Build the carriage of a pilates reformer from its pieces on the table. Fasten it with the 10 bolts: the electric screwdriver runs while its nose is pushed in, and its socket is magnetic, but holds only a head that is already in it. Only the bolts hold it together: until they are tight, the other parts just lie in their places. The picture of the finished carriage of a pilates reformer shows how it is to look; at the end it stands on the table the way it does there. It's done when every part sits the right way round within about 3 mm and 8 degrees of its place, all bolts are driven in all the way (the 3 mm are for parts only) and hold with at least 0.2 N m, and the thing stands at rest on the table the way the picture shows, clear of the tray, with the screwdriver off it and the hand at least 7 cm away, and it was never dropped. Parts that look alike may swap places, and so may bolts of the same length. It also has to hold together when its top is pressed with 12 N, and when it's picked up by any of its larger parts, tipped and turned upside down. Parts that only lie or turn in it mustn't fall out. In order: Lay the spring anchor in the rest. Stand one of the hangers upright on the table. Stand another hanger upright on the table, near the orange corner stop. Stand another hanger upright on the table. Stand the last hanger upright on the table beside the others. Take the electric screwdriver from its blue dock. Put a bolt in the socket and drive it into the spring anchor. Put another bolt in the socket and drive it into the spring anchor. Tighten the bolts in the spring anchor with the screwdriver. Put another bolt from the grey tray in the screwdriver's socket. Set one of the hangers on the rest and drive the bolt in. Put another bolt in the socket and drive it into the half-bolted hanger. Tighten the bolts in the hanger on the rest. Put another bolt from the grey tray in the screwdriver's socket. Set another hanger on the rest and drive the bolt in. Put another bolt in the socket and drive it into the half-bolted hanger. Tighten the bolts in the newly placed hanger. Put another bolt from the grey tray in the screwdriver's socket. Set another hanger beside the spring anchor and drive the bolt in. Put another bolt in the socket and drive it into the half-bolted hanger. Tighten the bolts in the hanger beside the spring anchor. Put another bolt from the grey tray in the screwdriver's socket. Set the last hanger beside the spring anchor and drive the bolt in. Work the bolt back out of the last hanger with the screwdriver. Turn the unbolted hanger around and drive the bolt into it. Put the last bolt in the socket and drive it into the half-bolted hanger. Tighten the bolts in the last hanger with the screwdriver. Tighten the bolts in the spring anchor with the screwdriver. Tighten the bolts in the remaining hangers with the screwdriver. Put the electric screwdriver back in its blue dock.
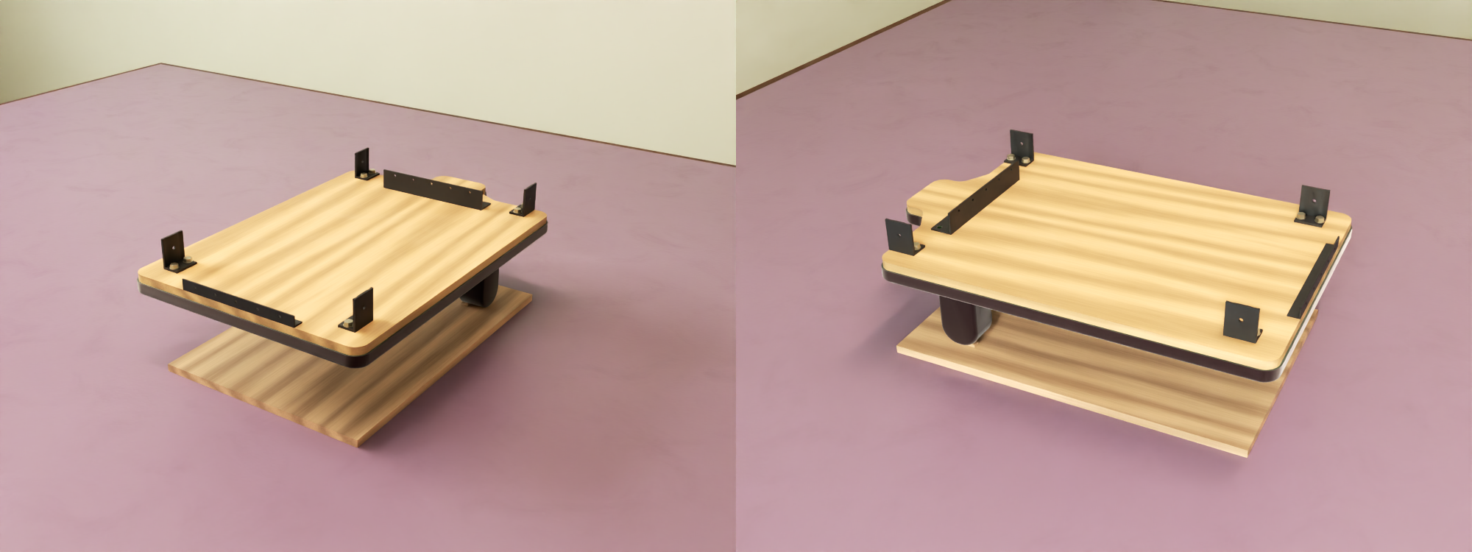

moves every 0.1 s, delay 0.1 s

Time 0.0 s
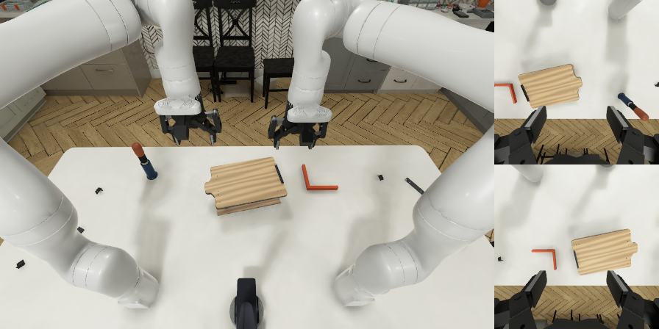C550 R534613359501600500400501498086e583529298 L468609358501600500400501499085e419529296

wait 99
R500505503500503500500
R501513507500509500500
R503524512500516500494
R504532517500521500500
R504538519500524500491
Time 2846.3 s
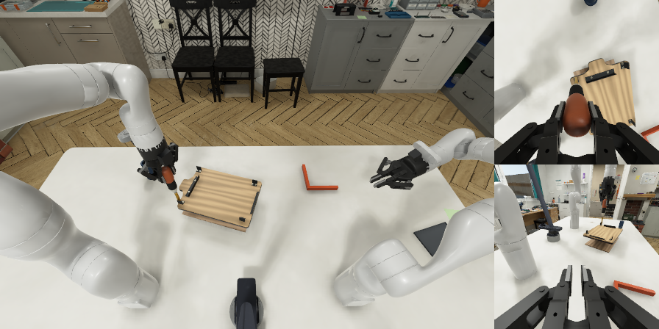C550 R610653358409524468466499594013e674591318 L438642355502600499556499583034e418528287

L500502500
L500507500
hold
L500500500
L500496500
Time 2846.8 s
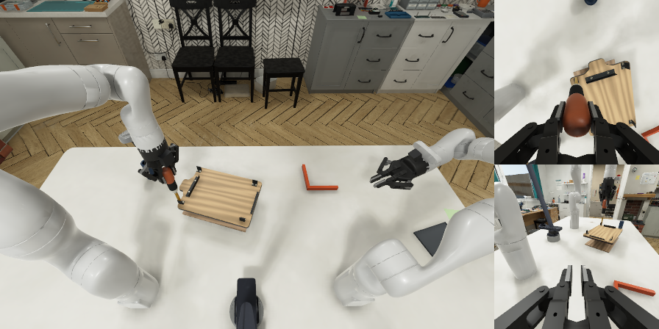C550 R610653358409524468466499594013e674591318 L438643355503600499556499583034e418528288

hold
L500498500
hold
hold
hold
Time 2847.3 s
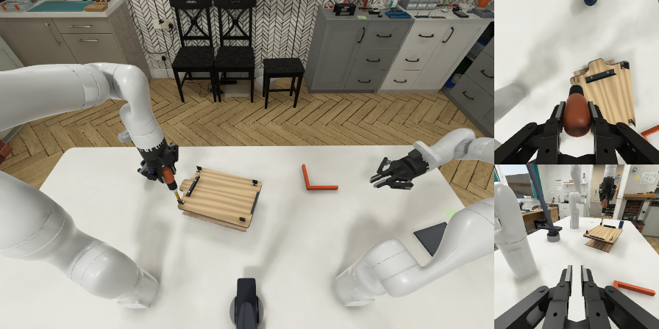C550 R610653358409524468466499594013e674591318 L438642355503600500557499582034e418528287

hold
hold
L500499500
hold
hold
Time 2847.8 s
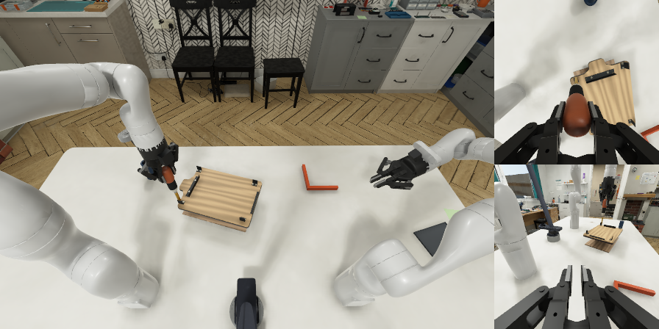C550 R610653358409524468466499594013e674591318 L438642355503600499556499583034e418528287

hold
hold
hold
hold
hold
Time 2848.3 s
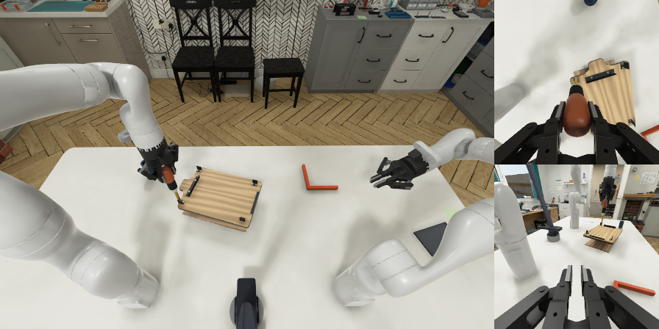C550 R610653358409524468466499594013e674591318 L438642355503600500556499583034e418528287

hold
hold
hold
hold
hold
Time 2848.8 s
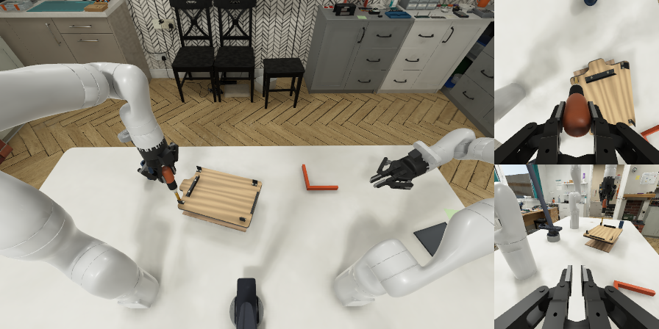C550 R610653358409524468466499594013e674591318 L438642355503600500556499583034e418528287

hold
hold
hold
hold
hold
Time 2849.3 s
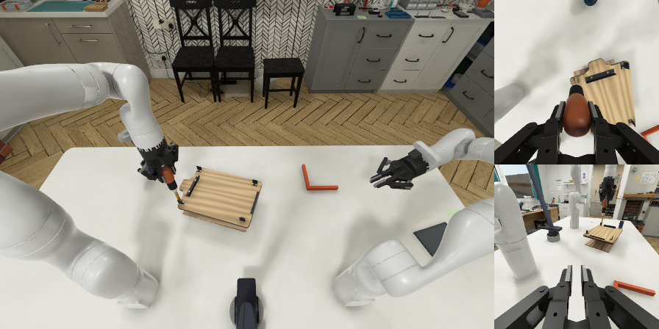C550 R610653358409524468466499594013e674591318 L438642355503600500556499583034e418528287

L500499500500499500500
L500499501500498500500
L500499501500496500500
L500498501500495500500
L500497500
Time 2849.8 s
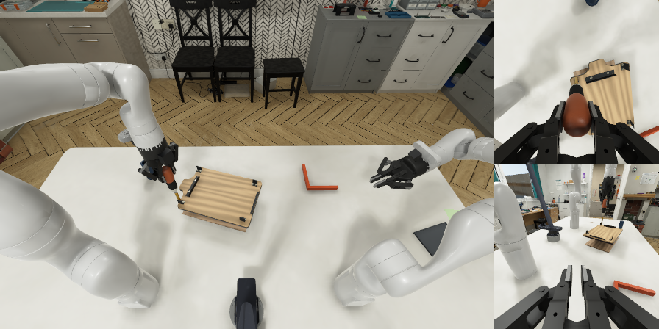C550 R610653358409524468466499594013e674591318 L439642355502600499554499584034e418528287

L500496500500501500500
L500495500
L500496500500500500500
L500497500501497500500
hold
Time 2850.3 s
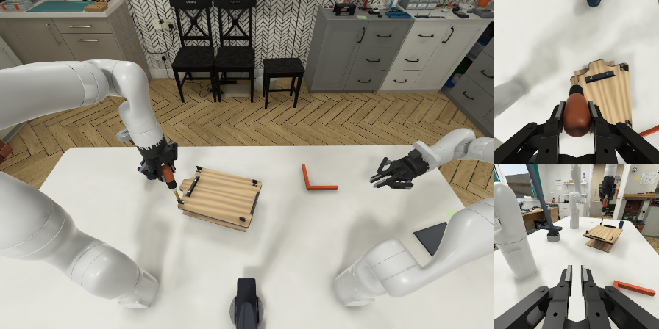C550 R610653358409524468466499594013e674591318 L438641355503600499553499585034e418528287

L501499499500499500500
hold
L500499500
hold
hold
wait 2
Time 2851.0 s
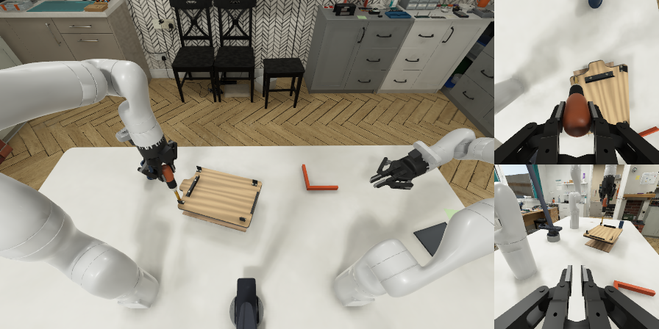C550 R610653358409524468466499594013e674591318 L439640355503600500550499586034e418528286

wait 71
L503499499
L507499499
L507499498
L505500498
L503501499
L502502500
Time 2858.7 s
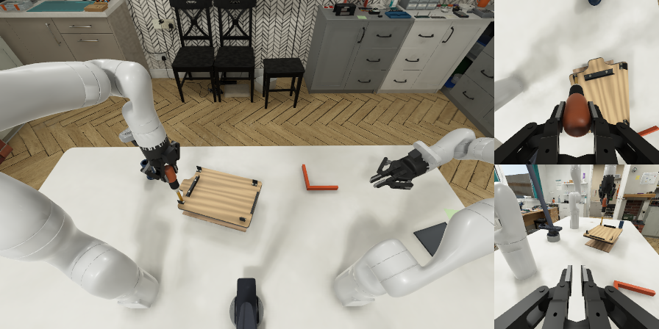C550 R610653358409524468466499594013e674591318 L441641354502600500550499586034e418528286

hold
L500502499
hold
L501502499
hold
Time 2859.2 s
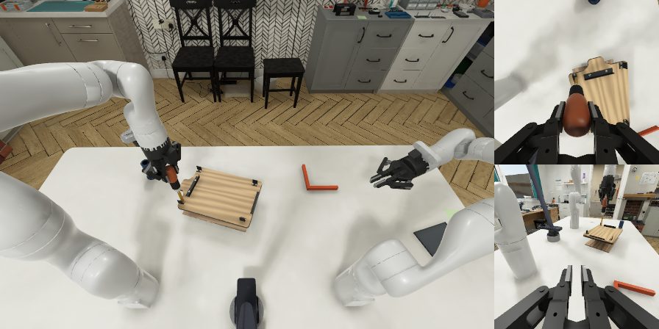C550 R610653358409524468466499594013e674591318 L442641354502600500550499586034e418528286

hold
hold
hold
hold
hold
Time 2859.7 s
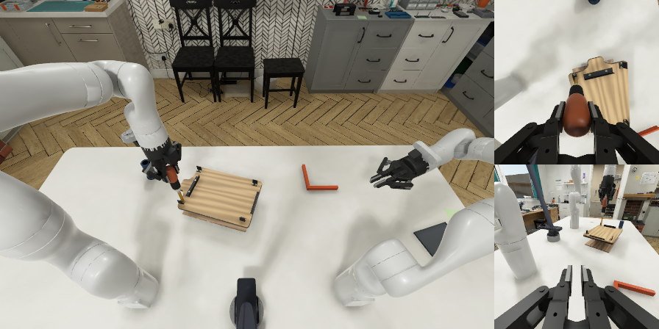C550 R610653358409524468466499594013e674591318 L442641354502600500550499586034e418528287

hold
hold
hold
hold
hold
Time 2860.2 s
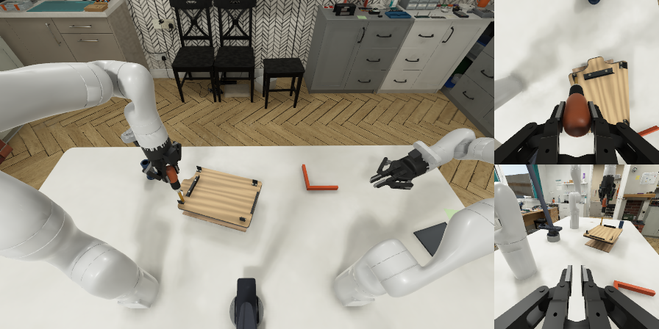C550 R610653358409524468466499594013e674591318 L442641354502600500550499586034e418528287

hold
hold
hold
hold
hold
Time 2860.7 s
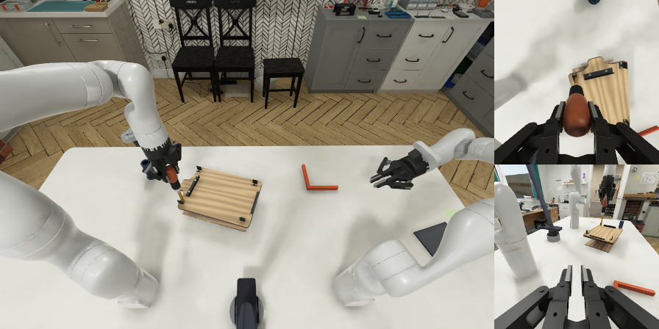C550 R610653358409524468466499594013e674591318 L442641354502600500550499586034e418528287

hold
hold
hold
hold
hold
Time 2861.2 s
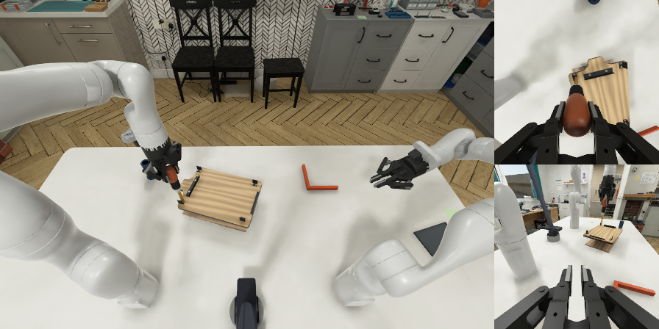C550 R610653358409524468466499594013e674591318 L442641354502600500550499586034e418528287

hold
hold
hold
hold
hold
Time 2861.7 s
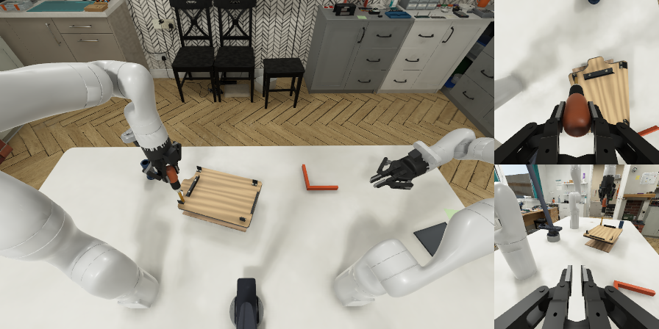C550 R610653358409524468466499594013e674591318 L442641354502600500550499586034e418528287

hold
hold
L500500499
hold
L499500500
